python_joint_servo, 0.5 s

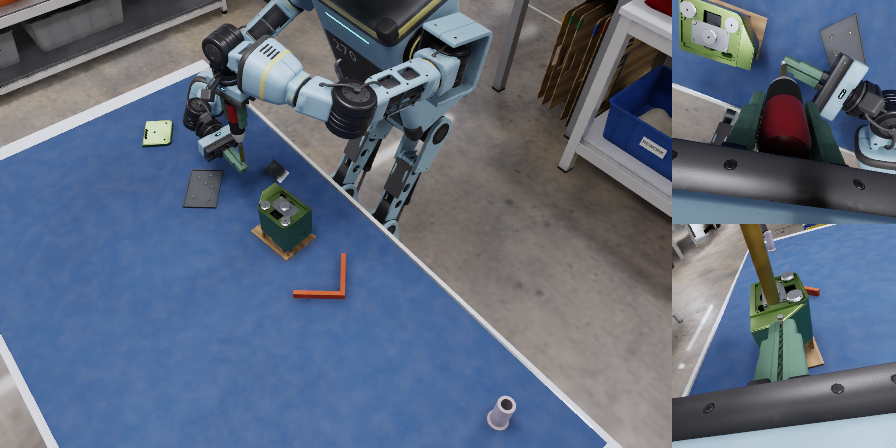R joints 59 26 -48 84 -66 56 -74, 501 1 170, -3 97 -23, 100 3 -1, 2. L joints 118 11 -81 80 -83 101 82, 501 11 345, 0 0 -100, 20 -98 0, 37. Torso joints 460. Base. Camera 1018 1024 1329, -40 -48 -78, -78 63 1
right.servo_j([1.026, 0.452, -0.839, 1.471, -1.150, 0.977, -1.285])
right.gripper.move(0.002)
left.servo_j([2.063, 0.189, -1.422, 1.398, -1.454, 1.769, 1.439])
left.gripper.move(0.037)
torso.move(0.460)
base.move(0.000, 0.000, 0.000)

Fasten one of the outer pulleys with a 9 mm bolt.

right.gripper.move(0.000)
left.servo_j([2.042, 0.194, -1.435, 1.408, -1.472, 1.748, 1.438])
left.gripper.move(0.027)
